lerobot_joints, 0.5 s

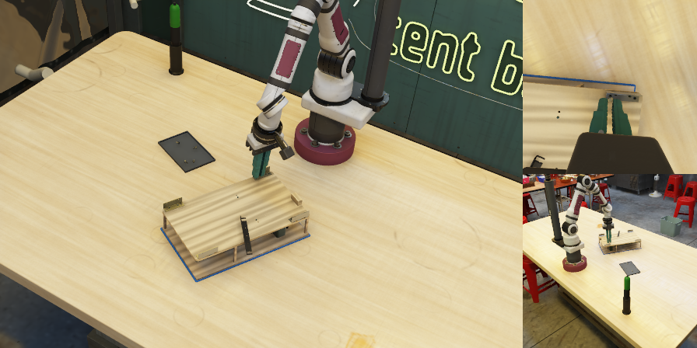R joints 1 22 125 -25 45 116, 297 -40 98, -9 -14 -99, -89 46 1, 6. Camera 1498 624 1301, -66 -36 -66, -52 85 5
{"j1.pos": 1.1, "j2.pos": 22.2, "j3.pos": 124.9, "j4.pos": -24.8, "j5.pos": 45.0, "j6.pos": 115.6, "grip.pos": 7}

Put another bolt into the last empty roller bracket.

{"j1.pos": 1.0, "j2.pos": 23.7, "j3.pos": 124.7, "j4.pos": -24.9, "j5.pos": 44.3, "j6.pos": 116.4, "grip.pos": 0}
